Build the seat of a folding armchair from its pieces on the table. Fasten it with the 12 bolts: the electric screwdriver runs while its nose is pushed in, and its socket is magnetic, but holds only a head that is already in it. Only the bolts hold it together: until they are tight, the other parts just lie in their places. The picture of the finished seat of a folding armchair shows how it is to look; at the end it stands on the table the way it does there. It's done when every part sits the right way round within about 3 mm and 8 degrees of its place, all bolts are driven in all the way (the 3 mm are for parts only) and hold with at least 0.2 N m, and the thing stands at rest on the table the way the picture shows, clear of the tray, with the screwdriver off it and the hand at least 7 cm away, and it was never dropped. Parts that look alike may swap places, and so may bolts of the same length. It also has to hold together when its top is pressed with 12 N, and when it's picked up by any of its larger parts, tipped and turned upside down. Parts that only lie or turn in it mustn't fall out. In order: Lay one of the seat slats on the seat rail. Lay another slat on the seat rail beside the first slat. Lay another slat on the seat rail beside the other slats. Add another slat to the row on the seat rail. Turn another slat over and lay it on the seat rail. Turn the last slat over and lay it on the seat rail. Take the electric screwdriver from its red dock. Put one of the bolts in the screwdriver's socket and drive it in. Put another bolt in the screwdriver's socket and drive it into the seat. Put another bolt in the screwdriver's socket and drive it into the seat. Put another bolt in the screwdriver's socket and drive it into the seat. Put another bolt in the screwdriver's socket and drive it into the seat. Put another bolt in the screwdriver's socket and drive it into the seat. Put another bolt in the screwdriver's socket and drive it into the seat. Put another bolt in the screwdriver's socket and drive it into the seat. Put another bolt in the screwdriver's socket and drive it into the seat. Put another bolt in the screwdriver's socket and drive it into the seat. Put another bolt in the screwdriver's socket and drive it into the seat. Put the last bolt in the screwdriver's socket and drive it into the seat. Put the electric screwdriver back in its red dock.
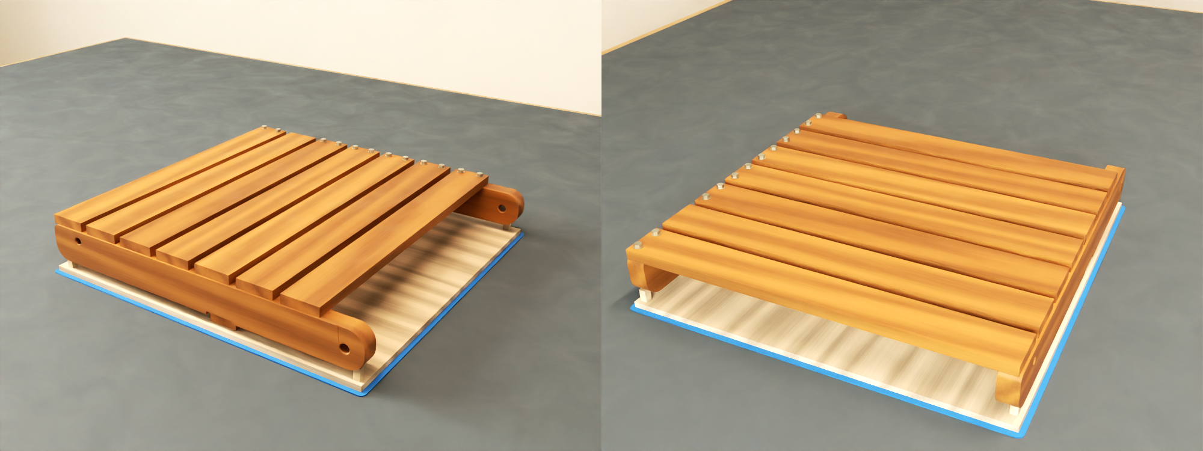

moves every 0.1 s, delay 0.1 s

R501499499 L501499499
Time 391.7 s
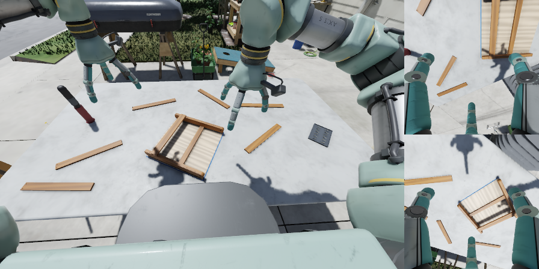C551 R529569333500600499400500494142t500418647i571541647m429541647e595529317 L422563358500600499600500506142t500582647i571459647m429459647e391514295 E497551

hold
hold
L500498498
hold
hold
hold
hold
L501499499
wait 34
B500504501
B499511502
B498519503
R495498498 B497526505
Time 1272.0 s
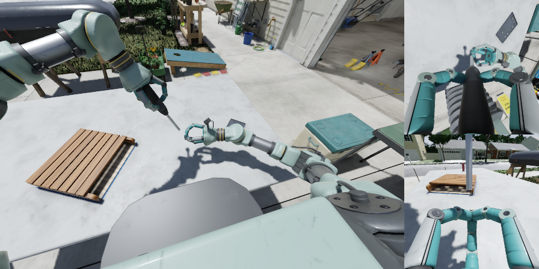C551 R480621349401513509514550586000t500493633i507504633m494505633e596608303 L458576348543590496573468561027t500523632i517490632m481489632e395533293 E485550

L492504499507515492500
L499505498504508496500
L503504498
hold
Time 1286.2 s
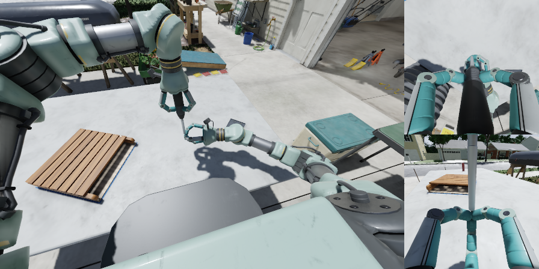C551 R480621349401513509514550586000t500493633i507504633m493504633e595608304 L479580348502600501497499600027t500523632i517490633m481489632e422523304 E485550

R500499499
hold
hold
hold
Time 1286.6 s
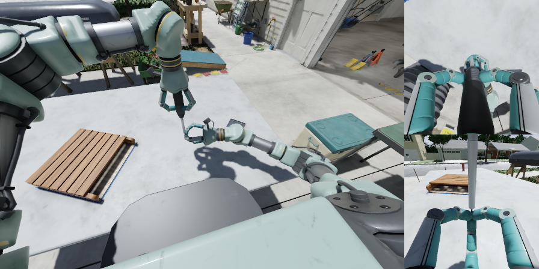C551 R480621349401513509514550586000t500493633i507504633m493504633e595608304 L479579348502600501497499600027t500523632i517490632m481489632e422523304 E485550

hold
Li483511486
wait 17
Rt500504498m505497496
Rt500502499i497499498m503499498
Rt500499500i501500500m499500500
Rt500498500i501501500m498501500
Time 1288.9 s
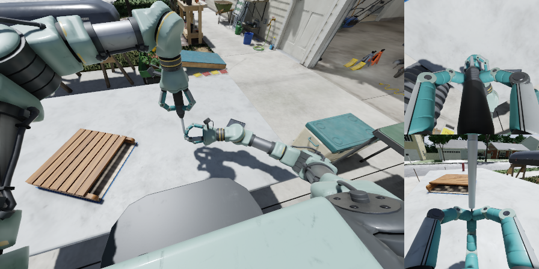C551 R480621349401513509514550586000t500493633i507504633m493504633e595608304 L479579348502600501497499600027t500523632i517490632m481489632e422523304 E485550

Rt500497500i503502500m497501500
Rt500495500i504502500m496502500
Rt500496500
Ri502501500
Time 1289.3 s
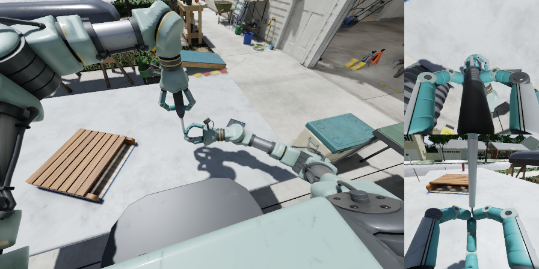C551 R480621349401513509514550586006t500489633i510506633m491505633e595608304 L479579348502600501497499600027t500523632i517490632m481489632e422523304 E485550

hold
Rm500500499
hold
L500497498
L500495498
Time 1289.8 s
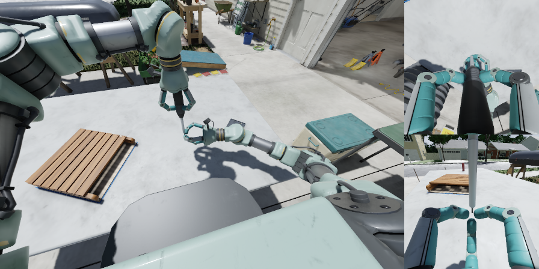C551 R480621349401513509514550586010t500487633i512506633m489506632e595608304 L479579348501600501497499600027t500523632i517490632m481489632e422522304 E485550

Ri499500499 L500493498
L499491498
R503498498 L498489498
R508498498 L497485497
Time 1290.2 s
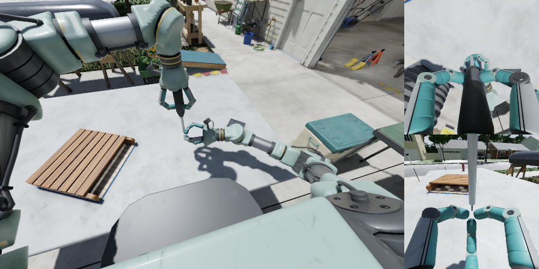C551 R480621349401513509514550586010t500487633i511506632m489506632e595608304 L479577348501600501498499600027t500523632i517490632m481489632e423521304 E485550

R518498501498500495500 L487487495502504500500
R527499505495501487500 L471494492505511500500
R535500509493501480500 L456503489508518500500
R537502511492502477500e525442522 L447508488509521500500
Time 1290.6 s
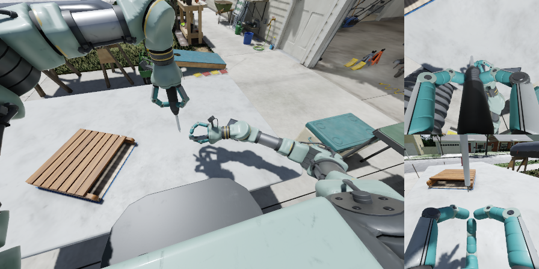C551 R488622351403524509520551583010t500487633i511506632m489506632e600602305 L472574346501600505506495600027t500523632i517490632m481489632e418519301 E485550

R538502512492502476500 L444510488510522501500
R538502512492503475500 L443511490510523502500
R538503513492504474500 L444510490510523503500
R539505514492505474500 L444508489510522504500
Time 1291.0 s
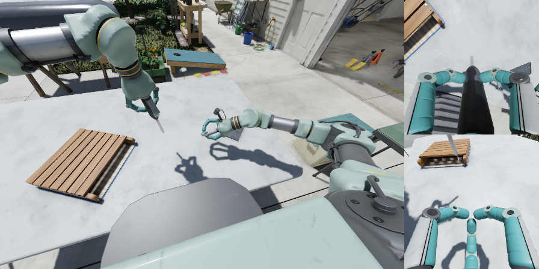C551 R503624356416553507539550577010t500487633i511506632m489506632e610582311 L452579343503598517535483592027t500523632i517490632m481489632e397522291 E485550

R540505515492505475500 L444507488511522505500
R540504514493505475500 L442508488511522505500i482511486
R539503514493505475500 L442510488511521506500
R538504513494505474500 L444511489510521506500
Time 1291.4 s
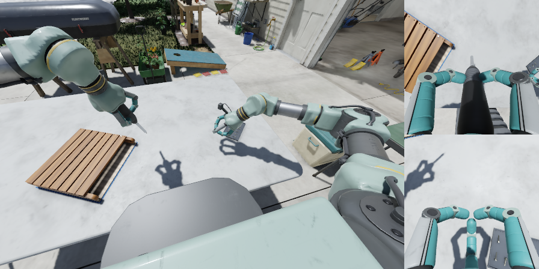C551 R519627362438578506559541569010t500487633i511506632m489506632e611570315 L430583339504595530562474574027t500523632i517490632m481489632e378526276 E485550

R538504513494506474500 L445511488510521508500
R539504513495506474500 L445512487511521508500
R540504513496506475500 L449512487511519508500
R539504512496506475500 L455511489510517508500
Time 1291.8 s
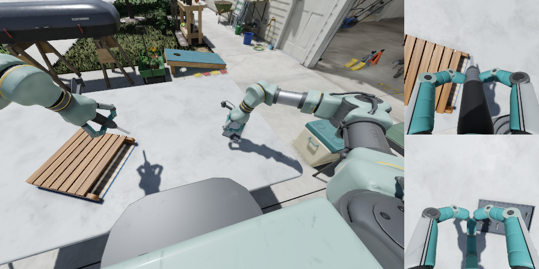C551 R535629367468595503576524561010t500487633i511506632m489506632e608562319 L409588335505590542582472550027t500523632i516490632m481489632e365533257 E485550

R534506510497506476500 L468510493507513507500
R528510509498506479500 L483511497m519511486
R519515506499504486500 L495510500501502501500
R511519503 L500507500
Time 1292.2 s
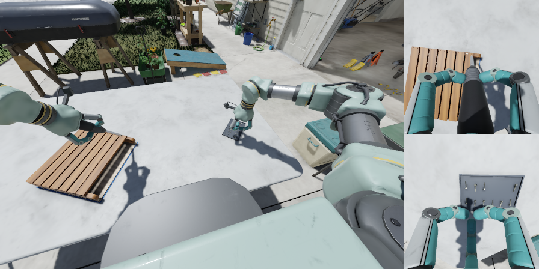C550 R549632372497600501584502554010t500487633i511506632m489506632e603557324 L398593334506587549590474536027t500523632i516490632m481489632e360539245 E485550

R505519500500500498500 L501503499
R501514499
R500507498 L501498498
hold
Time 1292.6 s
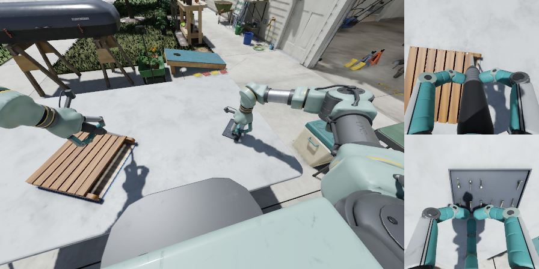C551 R550639372500600501585500553010t500487633i511506632m489506632e600559325 L397595334506587549590474536027t500523632i516490632m481489632e359540244 E485550

hold
R500499499500500500500
hold
hold
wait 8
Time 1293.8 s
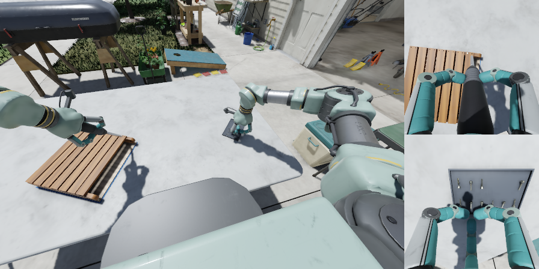C551 R550640372500600501584500554010t500487633i511506632m489506632e600560325 L397595334506587549590474536027t500523632i516490632m481489632e359540245 E485550

hold
Li483511486
hold
hold
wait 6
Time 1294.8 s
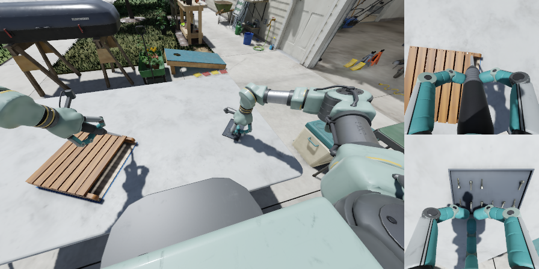C551 R550640372500600501584500554010t500487633i511506632m489506632e600560325 L397595334506587549590474536027t500523632i516490632m481489632e359540245 E485550

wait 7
Li483512486
hold
hold
hold
hold
hold
hold
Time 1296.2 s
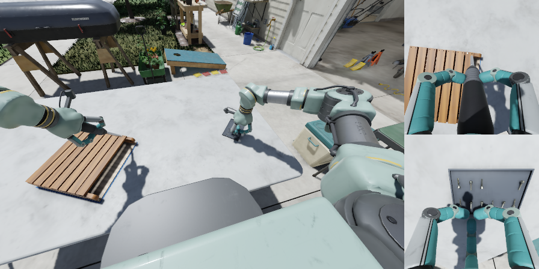C551 R550640372500600501584500554010t500487633i511506632m489506632e600560325 L397595334506587549590474536027t500523632i517490632m481489632e359540245 E485550

hold
hold
hold
hold
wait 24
